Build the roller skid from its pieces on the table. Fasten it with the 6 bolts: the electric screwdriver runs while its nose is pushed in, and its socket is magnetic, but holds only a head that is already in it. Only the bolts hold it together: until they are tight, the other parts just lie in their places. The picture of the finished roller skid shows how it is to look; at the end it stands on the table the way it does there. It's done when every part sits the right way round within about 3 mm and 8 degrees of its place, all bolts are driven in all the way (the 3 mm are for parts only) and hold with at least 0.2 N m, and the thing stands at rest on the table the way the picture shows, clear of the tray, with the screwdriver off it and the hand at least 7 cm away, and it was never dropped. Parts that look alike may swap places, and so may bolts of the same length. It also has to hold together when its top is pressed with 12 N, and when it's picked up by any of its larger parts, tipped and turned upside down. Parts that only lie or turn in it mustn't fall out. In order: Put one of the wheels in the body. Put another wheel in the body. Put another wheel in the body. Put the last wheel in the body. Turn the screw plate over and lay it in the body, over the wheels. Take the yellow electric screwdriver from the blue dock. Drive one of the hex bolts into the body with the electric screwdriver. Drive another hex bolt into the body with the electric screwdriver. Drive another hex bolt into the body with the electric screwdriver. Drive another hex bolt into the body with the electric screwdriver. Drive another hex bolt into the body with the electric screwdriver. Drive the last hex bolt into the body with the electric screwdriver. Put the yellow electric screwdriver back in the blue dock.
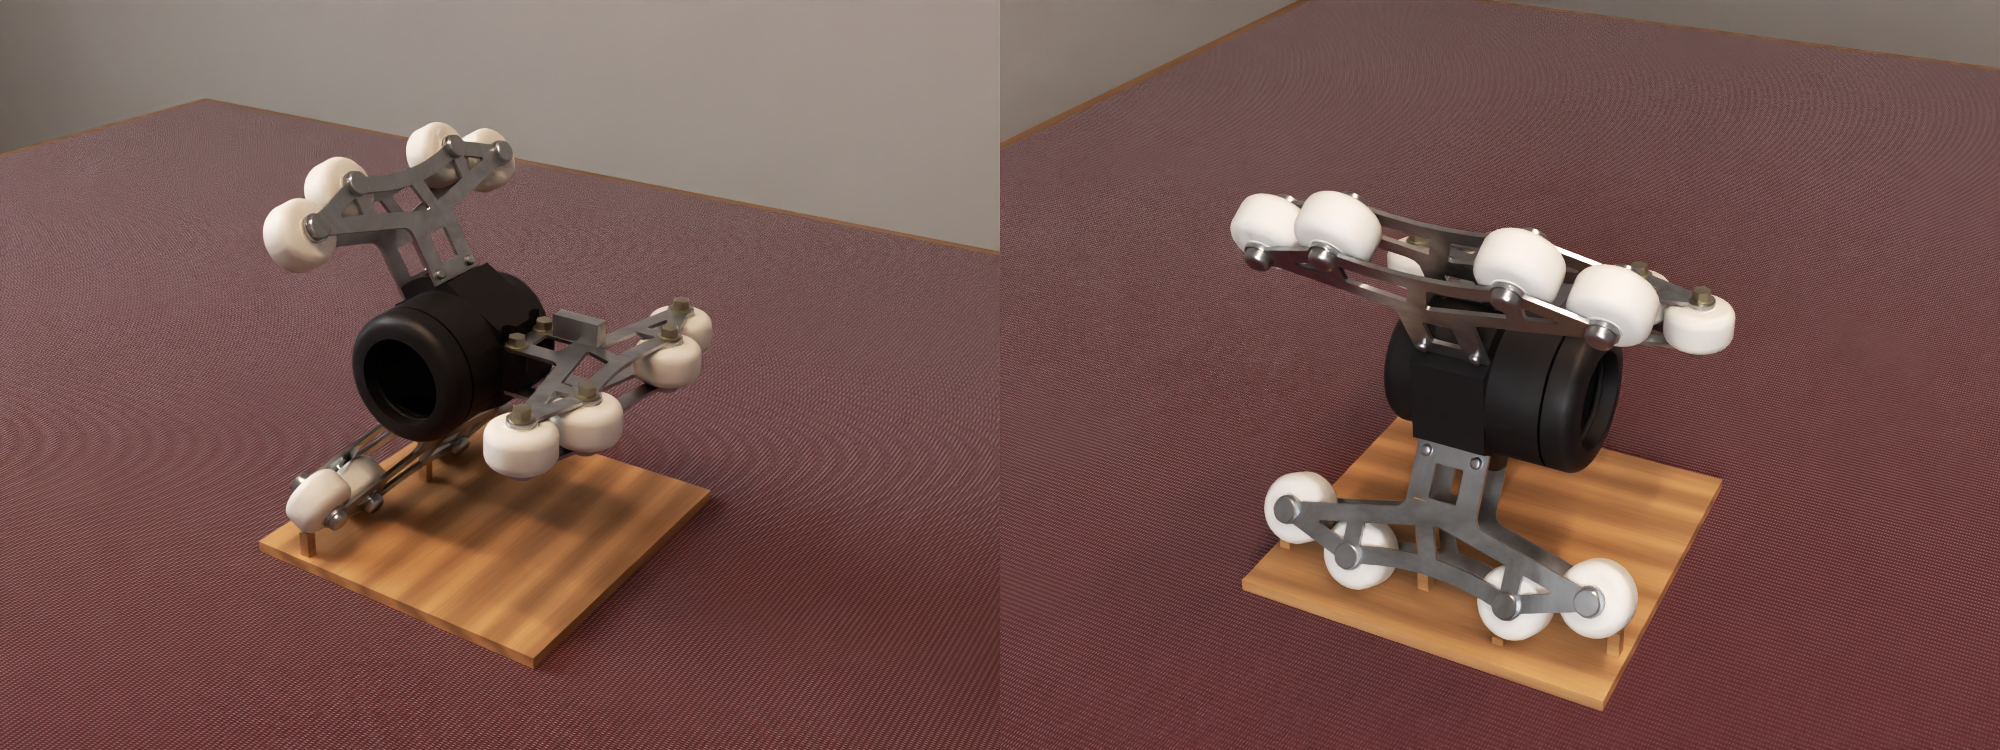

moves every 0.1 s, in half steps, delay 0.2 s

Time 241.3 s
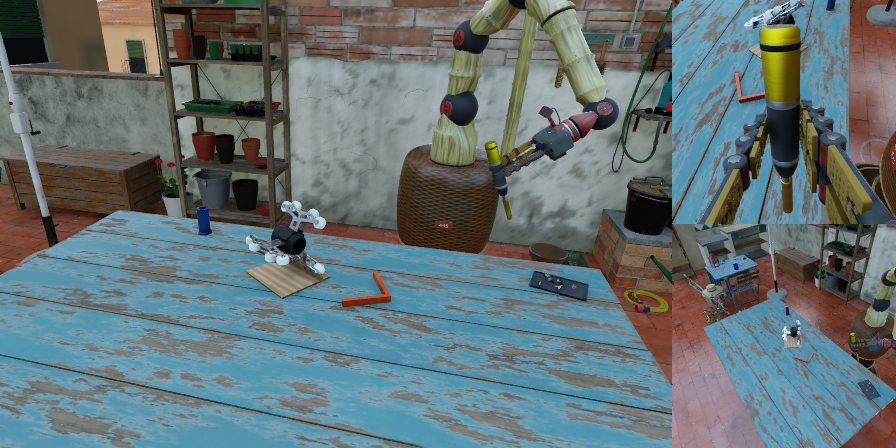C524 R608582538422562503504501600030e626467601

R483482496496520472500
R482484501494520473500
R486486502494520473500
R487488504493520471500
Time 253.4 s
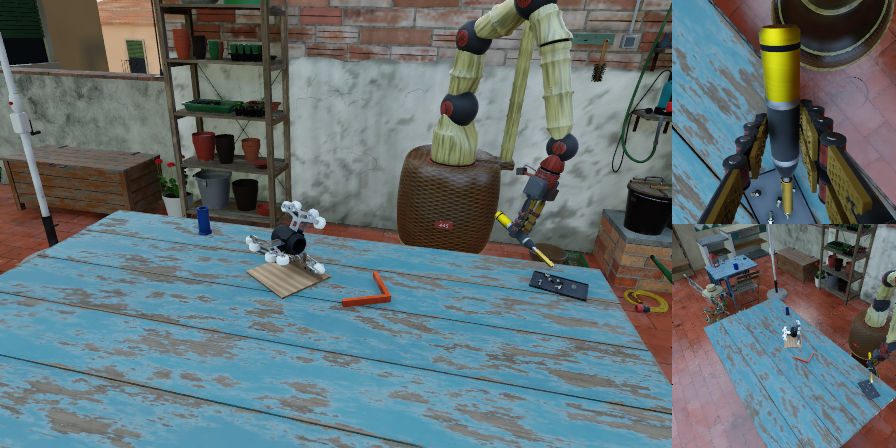C524 R642640563476597505579517559030e634477594

R500502500
R499500501
hold
hold
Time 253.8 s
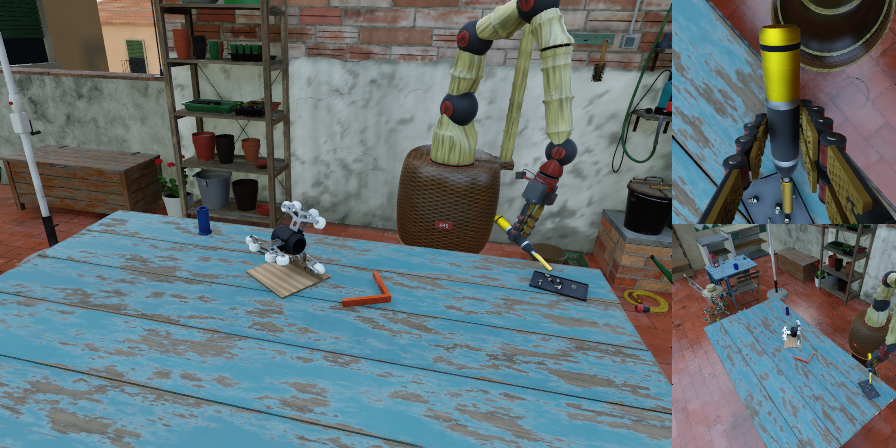C524 R641642563476597505579517558030e635479592

R500496503
hold
hold
hold
hold
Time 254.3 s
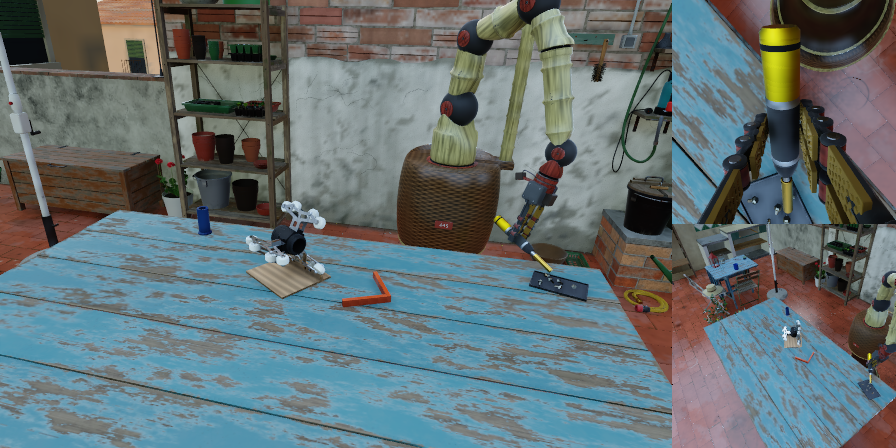C524 R642643563476597505579517558030e635479592

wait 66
R500496500
R500496497
R500498494
R502500493
R502500493
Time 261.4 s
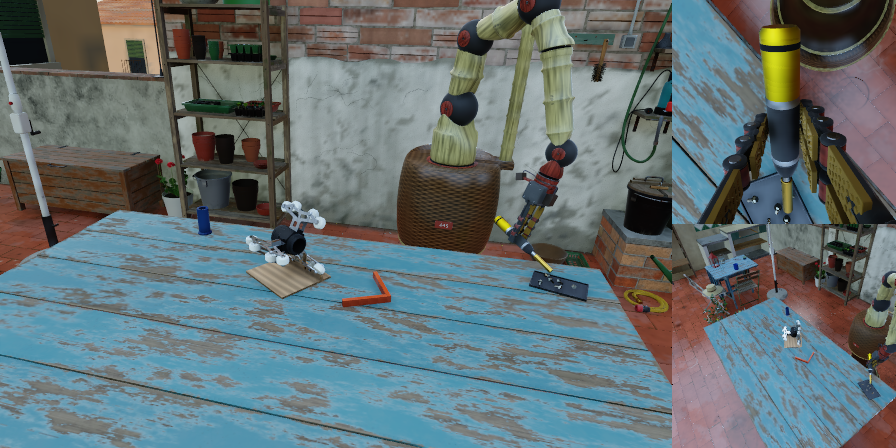C524 R642643562476597505579517558030e635479592

R502500490
R502500490
R503500492
R505500493
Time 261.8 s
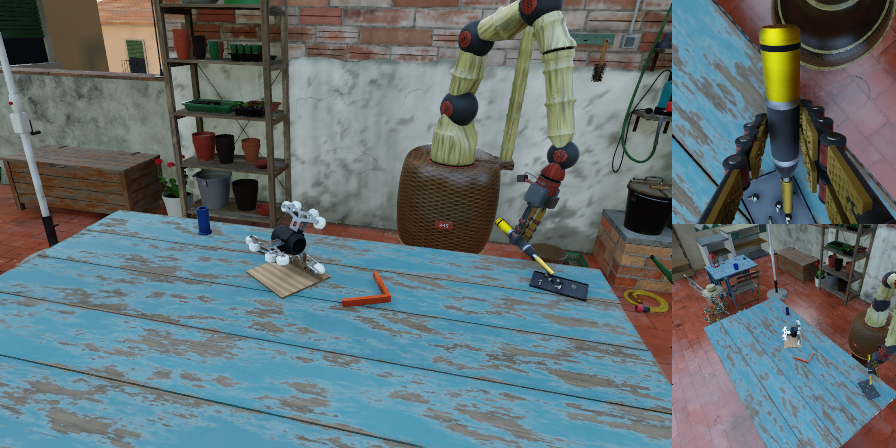C524 R642644560476597505579516558030e636481590

R506500492
R505498493
R503498494
R504498496
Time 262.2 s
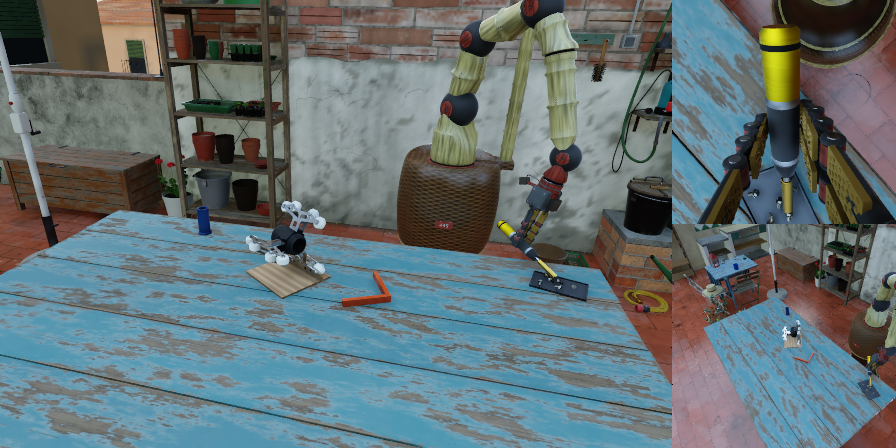C524 R643645558476597505579517558030e637482588

R503498497
R501498499
R501498499
R501496499
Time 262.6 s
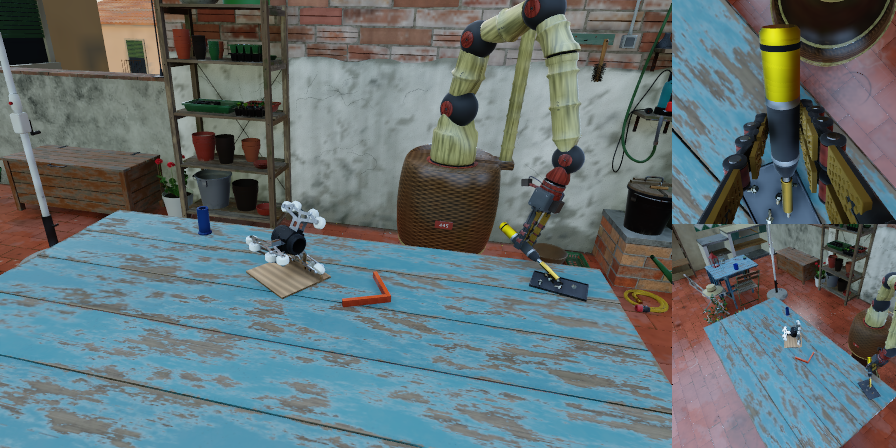C524 R644646557476597505579517558030e638483587

R501496499
hold
R500496500
R501496499
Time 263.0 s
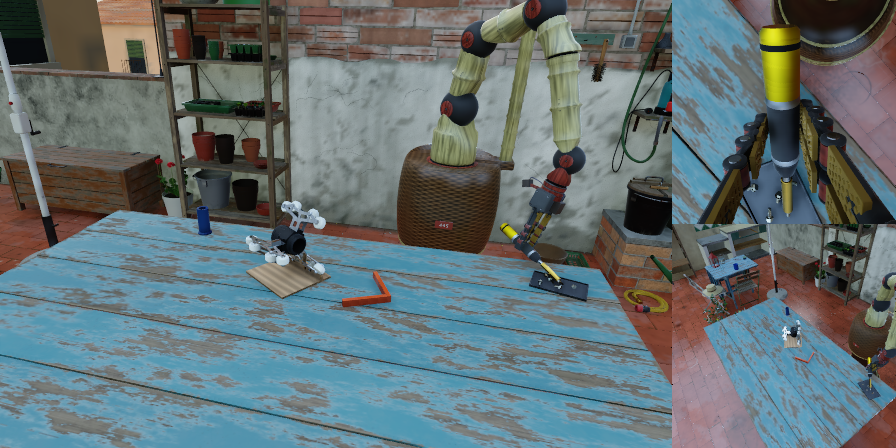C524 R645646556476597505579517558030e638483587

R501498499
R501498499
hold
R500494500
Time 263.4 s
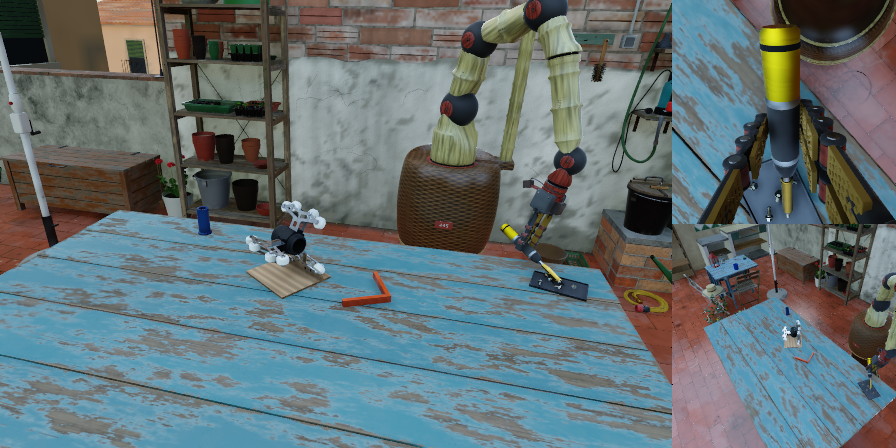C524 R645647555476597505579517558030e638484586

R501492501
R503490500
R501492499
R500496500
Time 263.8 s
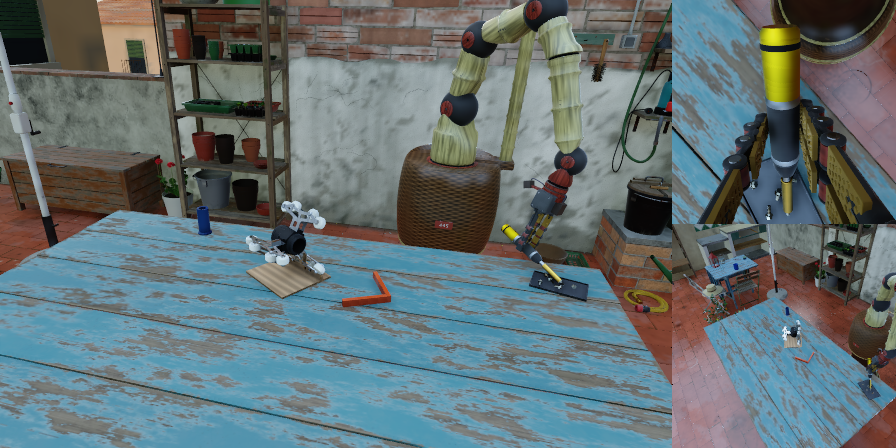C524 R646646555476597505579517558030e638483587

R500498500
R499498499
R500496497
R501496499
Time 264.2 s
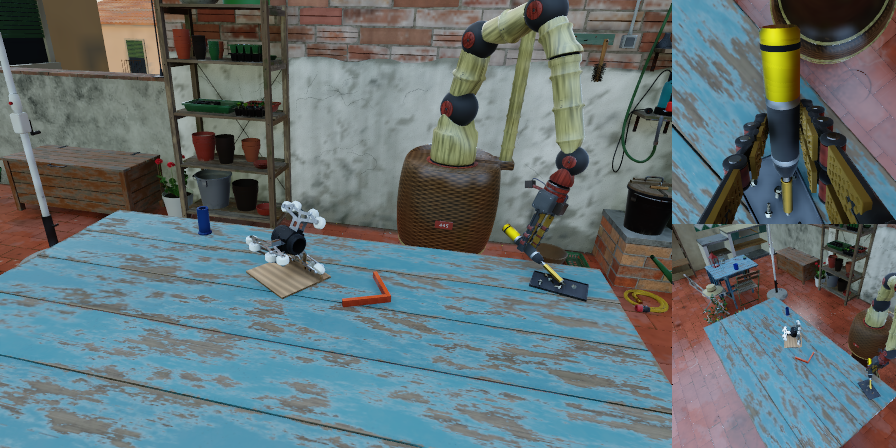C524 R646646554476597505579517558030e639484586

hold
R500496500
R501496499
R501496499
